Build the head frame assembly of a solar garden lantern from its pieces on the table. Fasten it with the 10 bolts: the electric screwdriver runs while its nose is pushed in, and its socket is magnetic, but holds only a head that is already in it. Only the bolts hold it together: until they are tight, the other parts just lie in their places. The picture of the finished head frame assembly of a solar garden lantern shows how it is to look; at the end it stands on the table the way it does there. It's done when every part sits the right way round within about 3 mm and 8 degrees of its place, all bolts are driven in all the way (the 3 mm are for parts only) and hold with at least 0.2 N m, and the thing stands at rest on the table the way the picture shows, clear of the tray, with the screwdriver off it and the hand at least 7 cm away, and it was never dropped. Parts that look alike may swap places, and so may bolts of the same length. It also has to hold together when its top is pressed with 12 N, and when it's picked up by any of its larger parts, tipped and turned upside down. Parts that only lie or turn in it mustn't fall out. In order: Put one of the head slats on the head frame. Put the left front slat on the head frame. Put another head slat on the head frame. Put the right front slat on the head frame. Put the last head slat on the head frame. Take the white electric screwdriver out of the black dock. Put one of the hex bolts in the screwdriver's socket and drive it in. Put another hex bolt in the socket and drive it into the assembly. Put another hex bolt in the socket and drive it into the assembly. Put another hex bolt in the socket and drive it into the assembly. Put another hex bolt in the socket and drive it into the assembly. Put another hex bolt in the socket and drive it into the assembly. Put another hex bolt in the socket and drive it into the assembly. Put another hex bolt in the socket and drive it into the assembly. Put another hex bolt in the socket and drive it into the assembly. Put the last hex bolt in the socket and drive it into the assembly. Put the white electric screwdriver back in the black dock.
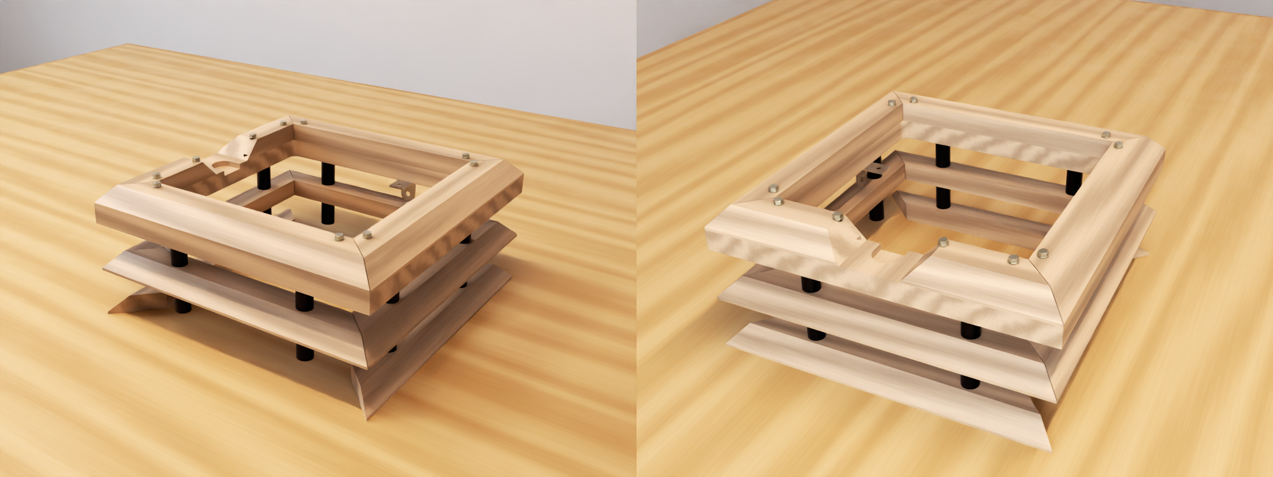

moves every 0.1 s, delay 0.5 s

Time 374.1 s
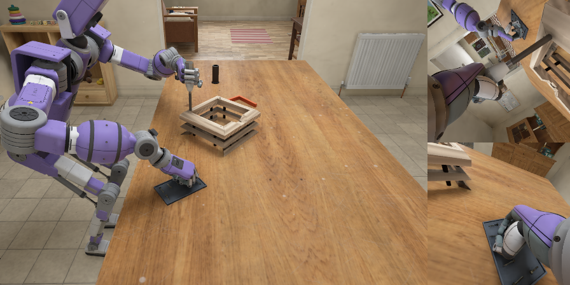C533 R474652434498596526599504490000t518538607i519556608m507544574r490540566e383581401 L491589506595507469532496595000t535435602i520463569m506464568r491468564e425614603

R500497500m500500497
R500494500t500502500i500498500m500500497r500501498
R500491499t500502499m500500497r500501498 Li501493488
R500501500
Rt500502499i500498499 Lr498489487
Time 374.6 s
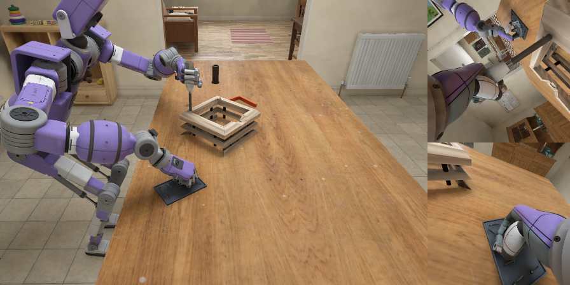C533 R473652434498596526599505490000t518539605i519552607m507544571r490540562e383581401 L492590506595507469532496595000t535435602i520463569m506464568r491468564e425614603

L501504500m500490489
Lt498495497
hold
Lr499489488
hold
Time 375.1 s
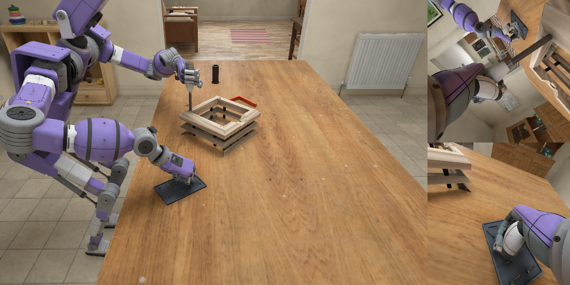C533 R473651434498596526599505490000t518539606i519551607m507544566r490541559e382580401 L491590506595507469532496595000t535434602i520463569m506464568r491468564e425614603

hold
L500505500i502493488
hold
hold
L501504500r500489488
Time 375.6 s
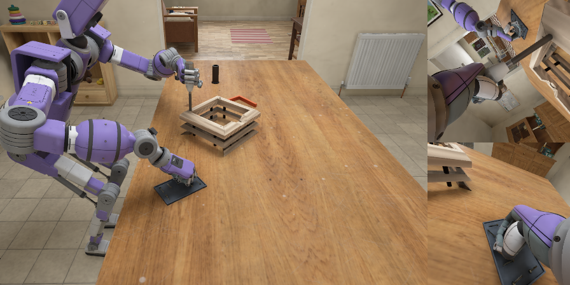C533 R473651434498596526599505490000t518539606i519551607m507544566r490541559e382580401 L492590506595508469532496595000t535434602i520463569m505464568r490468564e425614603

hold
hold
R501498500 Lt499496498
R500494500
R500493500
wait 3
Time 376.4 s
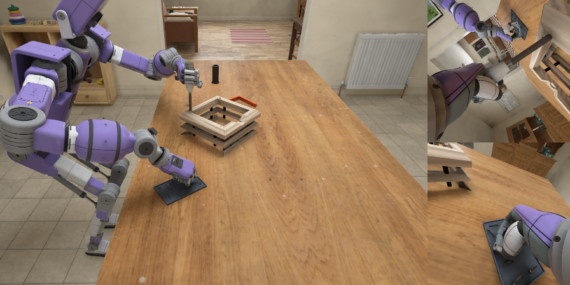C533 R473651434498596526599505490000t518539606i519551607m507544566r490541559e382580401 L491590506595507469532496595000t535435602i520463569m505464568r491468564e425614603

Lt498495497
hold
Lr499489488
hold
hold
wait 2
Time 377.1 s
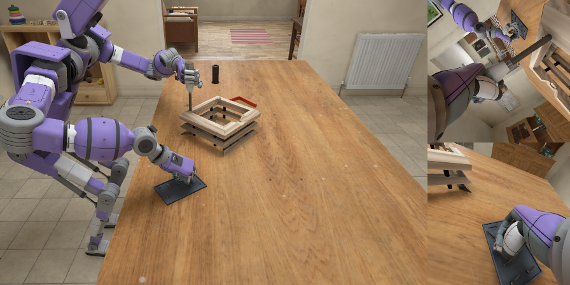C533 R473649434498596526599505490000t518539606i519551607m507544566r490541559e382580401 L492590506595507469532496595000t536435602i520463569m505464569r491468564e425614603

hold
hold
Lm500490490
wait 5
Lr498489487
hold
Lt498495496
Lm500490489
Lr499489487
hold
hold
hold
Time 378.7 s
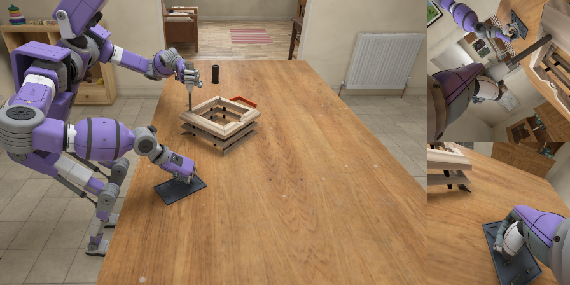C533 R473649434498596526599505490000t518539606i519551607m507544566r490541559e382580401 L491590506595507469532496595000t536435602i520463569m505464568r491468564e425614603

Lt498495498
hold
Lr500489487
Lt498495497
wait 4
R500498499 Li501492489
R500494498 Lr499489487
R500488495i500499499m500500501r500500501
R501484490t500501500i500501500m499500502r500499503
R500487486t500496501i499508501m500498505r500499506
R500495483t500494501i499509501m500498505r500499506
R499503485m500499504
R499507490
R499507495m500501502 Li502493488
hold
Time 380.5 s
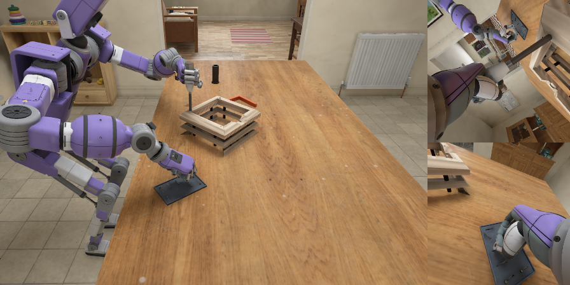C533 R473643430498596526599505490000t518539606i519554607m506544569r490540562e379579400 L491590506595508469532496595000t535435602i520463569m505464569r491468564e425614603

hold
R501500500
hold
hold
Lt499495497
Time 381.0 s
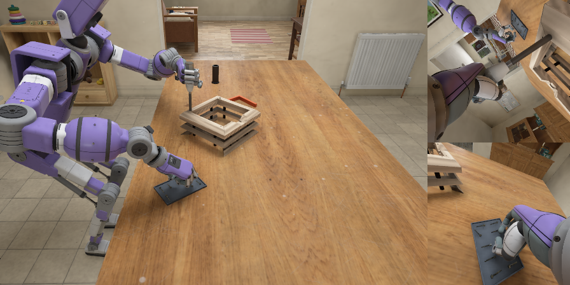C533 R472645425498596526599505490004t518534607i518561608m507543574r490540566e378579400 L491590506595508469532496595000t535435602i520463569m505464569r491468564e425614603

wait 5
Lm501491489
hold
hold
hold
Lt498495497i501493488
hold
hold
hold
hold
Lm500490489
hold
hold
hold
hold
R500498500500499500500
R500495500500497500500
R501491501500492500500
R501487501500487500500 Li502493488r498489487
R502482502500482501500
R503478503500476501500
R504475504500472500500 L501505500m500490489
R504476504500471500500 Lr499489487
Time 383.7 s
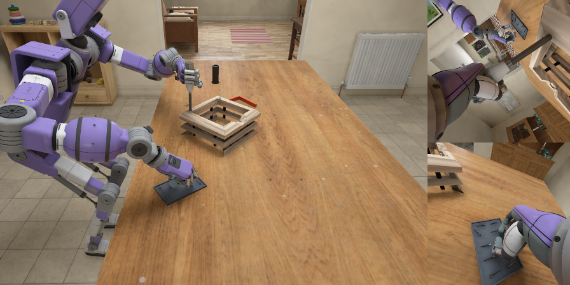C533 R472644425497596526600505493004t518533607i518561608m507543574r490540566e379579400 L491590506595508469532496595000t536435602i520463569m506464568r491468564e425614603

R503477505500470500500
R503478506500470500500e528496510
R503480506500470500500
R503482506500470500500
R503485506500469501500
